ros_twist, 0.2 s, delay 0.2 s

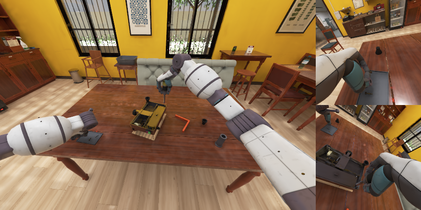R 895 -48 260, 5 -10 -99, 50 86 -6, 22, tips 21 31 152, 33 75 153, 8 73 154. L 658 536 37, 25 15 -96, 33 -94 -6, 0, tips 25 -48 133, 28 -66 135, 9 -56 79. Base. Head 0 38. Camera 217 0 663, 79 0 -62, 0 -100 0

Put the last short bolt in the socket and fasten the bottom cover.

right_twist: {linear: {x: 0.000, y: 0.000, z: 0.000}, angular: {x: 0.00, y: 0.00, z: 0.00}}
right_gripper: {position: 0.007}
right_thumb: {thumb_x: 0.000, thumb_y: 0.000, thumb_z: 0.000}
right_index: {index_x: 0.000, index_y: 0.000, index_z: 0.000}
right_middle: {middle_x: 0.000, middle_y: 0.000, middle_z: 0.000}
left_twist: {linear: {x: 0.041, y: -0.053, z: 0.039}, angular: {x: -0.08, y: -0.20, z: -0.63}}
left_gripper: {position: 0.000}
left_thumb: {thumb_x: 0.000, thumb_y: 0.000, thumb_z: 0.000}
left_index: {index_x: 0.000, index_y: 0.000, index_z: 0.000}
left_middle: {middle_x: 0.000, middle_y: 0.000, middle_z: 0.000}
cmd_vel: {linear: {x: 0.000, y: 0.000}, angular: {z: 0.00}}
head: {pan: 0.00, tilt: 0.00}
